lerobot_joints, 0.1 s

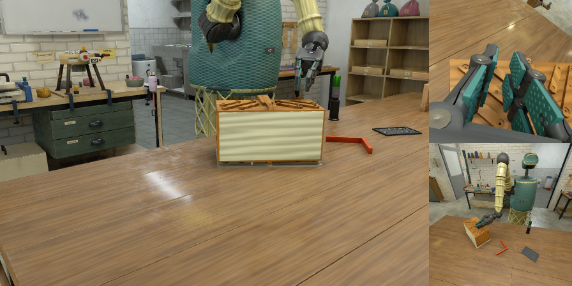R joints 138 1 1 116 69 55 151, 771 -385 241, 50 -75 -44, -81 -58 8, 17. Torso joints 622. Base. Camera 1552 -1230 387, -79 54 -29, 56 83 -1
{"j1.pos": 138.4, "j2.pos": 0.6, "j3.pos": 1.5, "j4.pos": 116.3, "j5.pos": 68.7, "j6.pos": 55.1, "j7.pos": 151.4, "grip.pos": 16, "t1.pos": 622.3, "forward.pos": 0.0, "left.pos": 0.0, "turn_left.pos": 0.0}

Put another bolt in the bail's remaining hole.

{"j1.pos": 139.9, "j2.pos": 1.0, "j3.pos": 5.7, "j4.pos": 116.0, "j5.pos": 74.4, "j6.pos": 51.1, "j7.pos": 144.7, "grip.pos": 17, "t1.pos": 621.8, "forward.pos": 0.0, "left.pos": 0.0, "turn_left.pos": 0.0}
